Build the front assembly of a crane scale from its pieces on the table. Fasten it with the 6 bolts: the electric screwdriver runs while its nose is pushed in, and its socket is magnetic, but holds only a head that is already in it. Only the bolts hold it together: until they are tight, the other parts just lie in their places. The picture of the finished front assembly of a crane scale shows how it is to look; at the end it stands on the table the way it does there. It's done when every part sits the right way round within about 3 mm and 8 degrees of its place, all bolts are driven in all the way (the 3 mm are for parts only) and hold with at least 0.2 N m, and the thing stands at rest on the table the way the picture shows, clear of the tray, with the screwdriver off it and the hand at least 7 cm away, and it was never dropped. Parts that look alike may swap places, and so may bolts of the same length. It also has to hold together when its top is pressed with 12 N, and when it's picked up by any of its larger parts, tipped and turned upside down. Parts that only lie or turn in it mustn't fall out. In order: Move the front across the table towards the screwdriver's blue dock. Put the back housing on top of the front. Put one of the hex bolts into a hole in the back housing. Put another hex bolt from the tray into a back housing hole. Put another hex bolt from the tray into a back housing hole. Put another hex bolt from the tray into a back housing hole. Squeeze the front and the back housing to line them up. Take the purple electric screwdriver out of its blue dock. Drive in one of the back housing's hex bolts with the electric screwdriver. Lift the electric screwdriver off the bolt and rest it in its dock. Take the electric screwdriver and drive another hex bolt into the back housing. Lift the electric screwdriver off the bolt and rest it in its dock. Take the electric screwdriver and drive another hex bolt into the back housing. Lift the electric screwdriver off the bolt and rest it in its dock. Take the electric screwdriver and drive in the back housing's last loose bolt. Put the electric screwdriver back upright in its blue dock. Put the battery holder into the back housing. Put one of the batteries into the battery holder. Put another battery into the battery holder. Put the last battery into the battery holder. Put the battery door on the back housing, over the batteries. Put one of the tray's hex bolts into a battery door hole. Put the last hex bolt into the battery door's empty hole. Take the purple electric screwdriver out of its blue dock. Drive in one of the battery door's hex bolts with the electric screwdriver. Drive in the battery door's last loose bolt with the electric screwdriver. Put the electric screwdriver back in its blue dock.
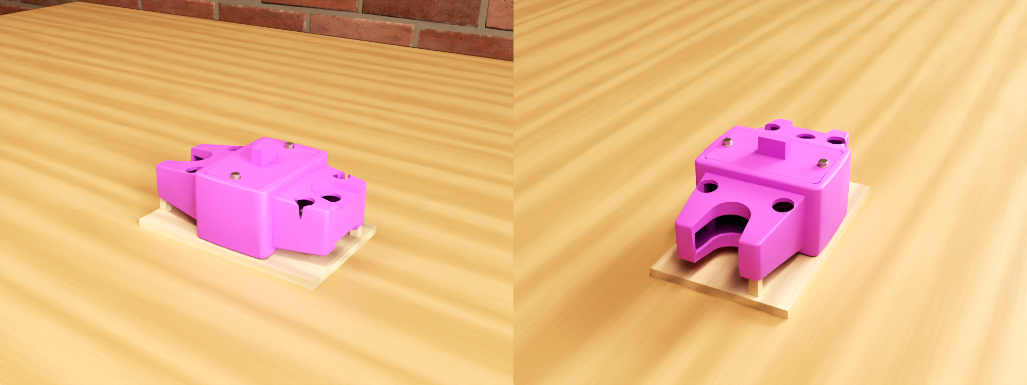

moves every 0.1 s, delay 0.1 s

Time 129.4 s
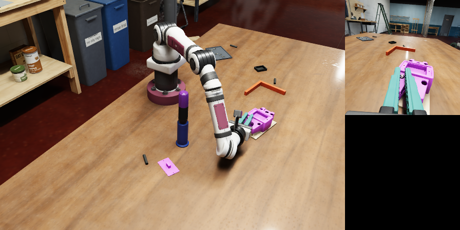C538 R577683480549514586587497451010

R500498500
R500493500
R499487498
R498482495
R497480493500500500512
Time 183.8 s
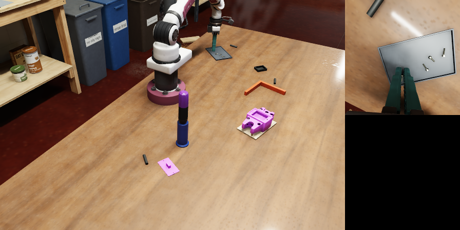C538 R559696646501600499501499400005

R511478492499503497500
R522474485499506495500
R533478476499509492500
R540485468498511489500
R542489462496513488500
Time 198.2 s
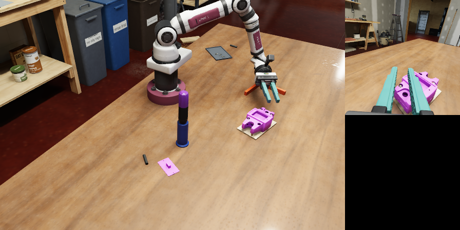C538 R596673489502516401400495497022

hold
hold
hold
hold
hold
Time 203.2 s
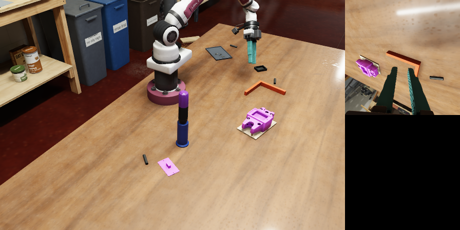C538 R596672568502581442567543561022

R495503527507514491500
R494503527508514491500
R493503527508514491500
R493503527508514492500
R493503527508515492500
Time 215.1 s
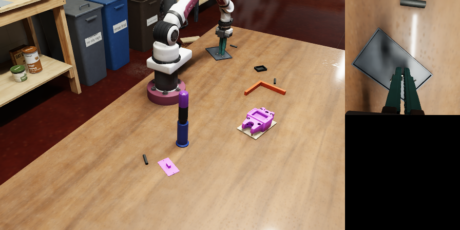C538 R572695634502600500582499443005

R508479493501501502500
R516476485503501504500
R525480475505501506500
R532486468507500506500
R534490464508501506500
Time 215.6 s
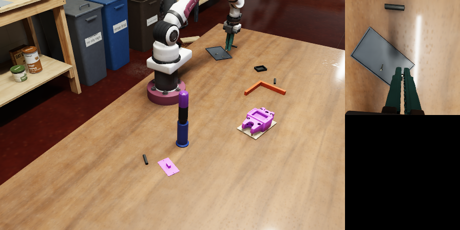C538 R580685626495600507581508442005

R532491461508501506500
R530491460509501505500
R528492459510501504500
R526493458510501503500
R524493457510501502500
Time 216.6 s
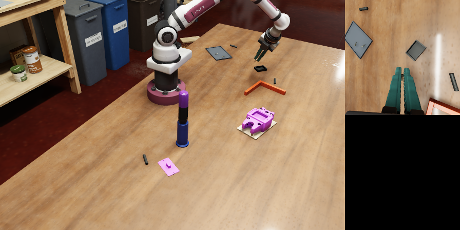C538 R606678581486588546577539449005

R512494452511502497500
R510494451512503496500
R507494450512503495500
R505495449511504494500
R504496449511504493500
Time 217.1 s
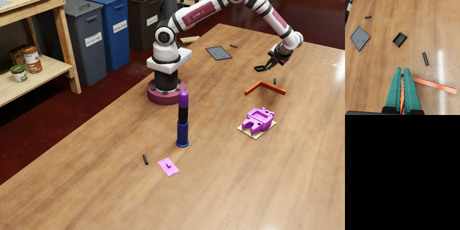C538 R611675555496576565578543454005

R501496450511504492500
R498496450510504491500
R496497450510505490500
R495497449509505489500
R492498450509506488500
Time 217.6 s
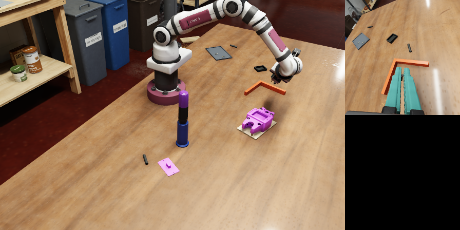C538 R611673528515560579581539456005

R489498451508506487500
R486498452508507487500
R483498452507507486500
R480499453506508485500
R479499454505508485500
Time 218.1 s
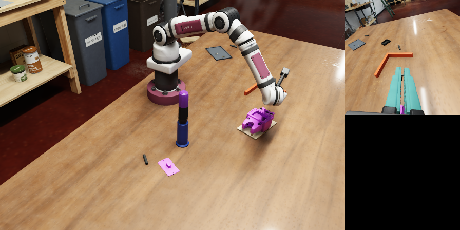C538 R603671502538541583583524450005

R478499456504508485500
R476499459504508485500
R475499461503509485500
R475501463502509486500
R477511470501508488500
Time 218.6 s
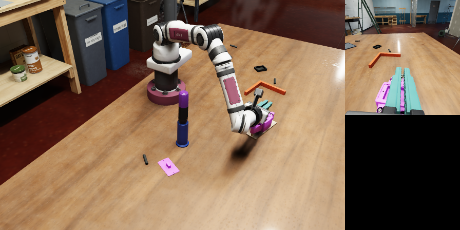C538 R589670477563520575577503436005

R482521479501506491500
R490522489500503495500
R496518497500501498500
R499511500
hold
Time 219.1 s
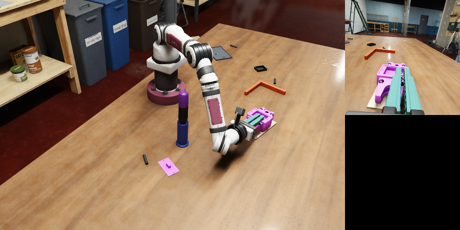C538 R584678471568513572573496431005

hold
hold
hold
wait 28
R501502500
R502506500
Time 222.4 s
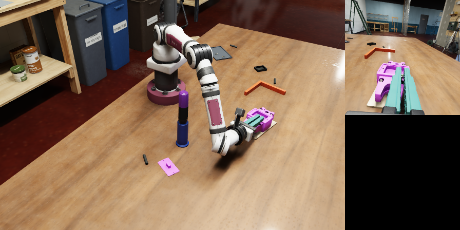C538 R584679471568513572573496432005

R502508501
R501508500
R500506500
hold
hold
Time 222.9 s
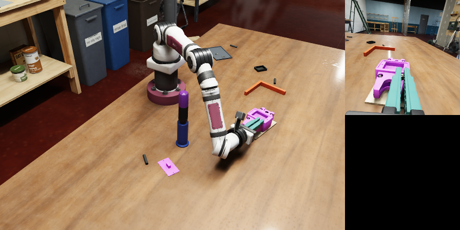C538 R585682471568513572573496432005

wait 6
R500500500500500499500
hold
R500501500
R500502500
hold
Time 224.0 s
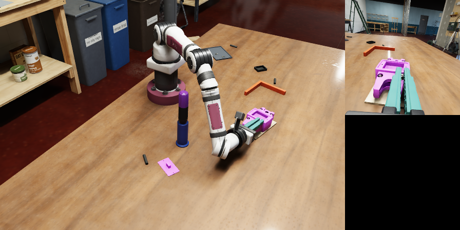C538 R585682471568512572573496432005

R500502500
hold
hold
hold
hold
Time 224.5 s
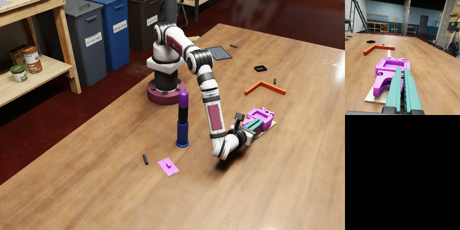C538 R585683471568512572573496432005

hold
hold
hold
R500500500500500500515
R500500500500500500505
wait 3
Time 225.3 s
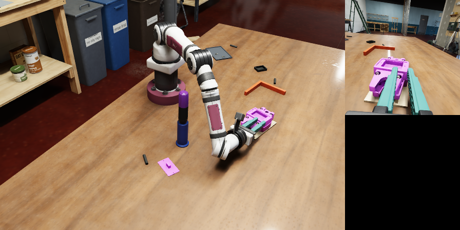C538 R585683471568512572573496432017

hold
hold
R500497500
R499491500
R498485498
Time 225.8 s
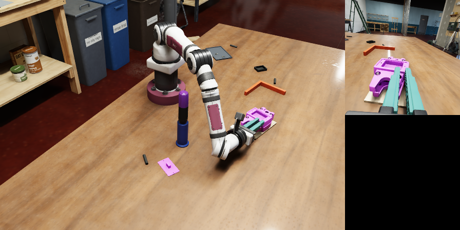C538 R585683471568512572573496431010

R495480495500500500512
R495480494
R496484495
R497490497
hold
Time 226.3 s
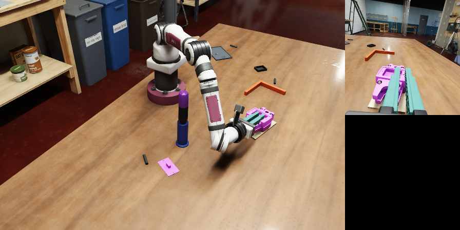C538 R583674469569513572572496431010

R500499499
hold
hold
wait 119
R500500501500500500505
R500500502498499500500
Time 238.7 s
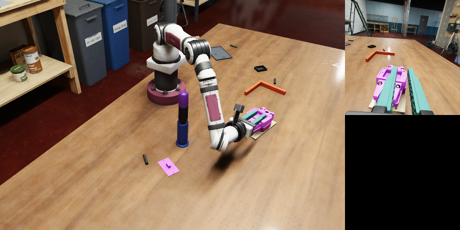C538 R582673468568513572573496431022

R499500504495497499500
R499501508492494498500
R498502511490493498504
R497502512487491497500
R497502512486489496504
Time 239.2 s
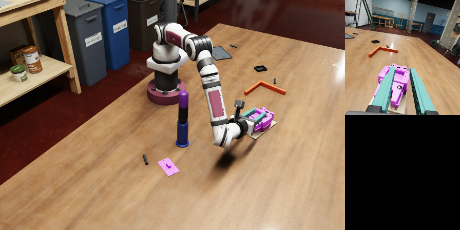C538 R582673472563520575578485439031

R497502512486489496500
R496502512486489496504
R495502511486488496500
R495503509486488496504
R495503508487488496500
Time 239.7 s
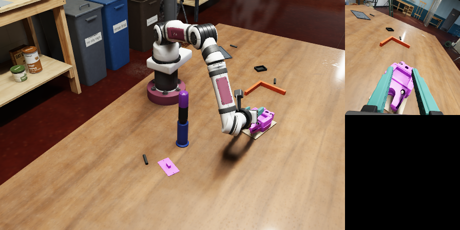C538 R581674478550535579586467460039

R495502508488487495504
R495502507488487495500
R494502506487487495504
R494502505488487495500
R494502505489487495503
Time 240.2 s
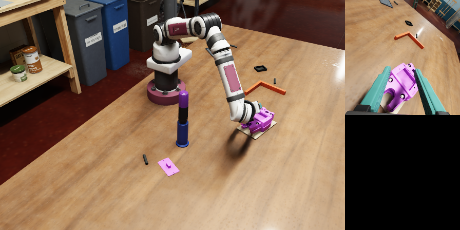C538 R578674482536550579588453490051

R495502504489487495500
R495502503489486495504
R495502502489486495500
R494502501489486494504
R495502500490486494500
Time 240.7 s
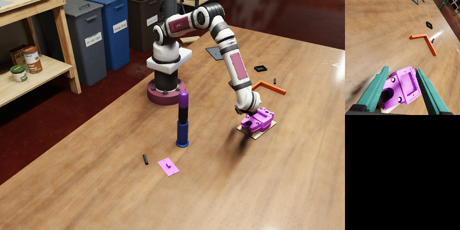C538 R575675485522563574581446521058

R495502500490485495504
R496502500490485495500
R496502499490485495503
R496502499491485495500
R496502498491485495504
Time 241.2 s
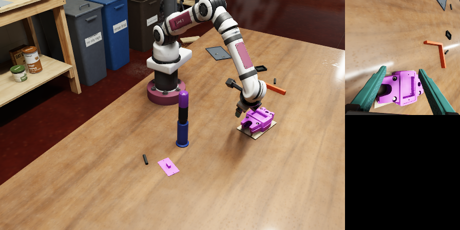C538 R573676486511575565566445552069

R497502497491485494500
R498502497491485495504
R498501497491485495500
R498501496492485495503
R499502496492484495500
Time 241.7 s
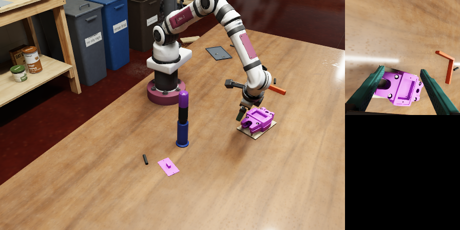C538 R571677485502584554542451576077

R500502496492484495500
R500502495492484495500
R500501495492484495500
R501502496492484496500
R501502495492484496500
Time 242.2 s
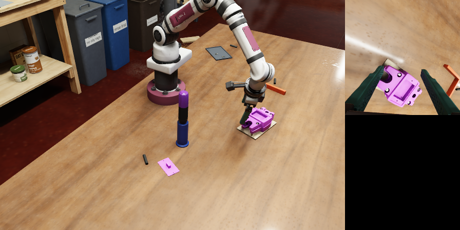C538 R570678483495592539510461592080

R502501495493484496500
R503501495493484496500
R503502495493484496500
R504502496493484495500
R504501496493484496500
